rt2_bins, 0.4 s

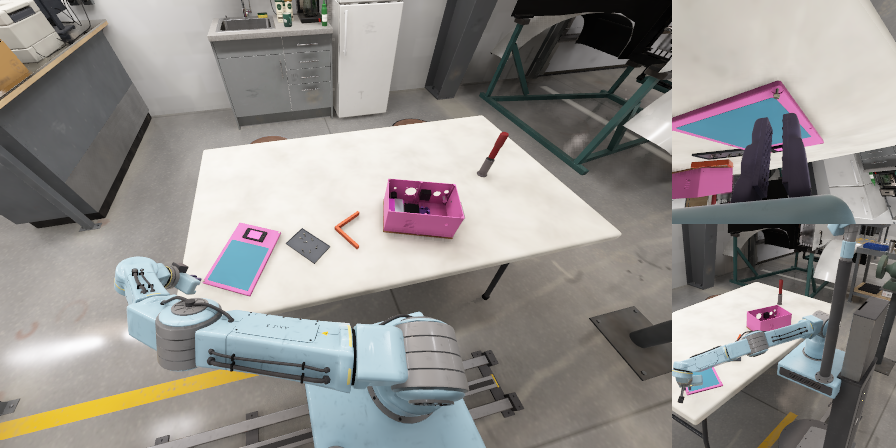R 497 526 816, 35 -31 -88, 66 75 0, 11. Base. Camera 14 166 1568, 61 -16 -78, -25 -97 0

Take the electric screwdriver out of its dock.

0 128 128 128 128 128 128 216 127 120 128
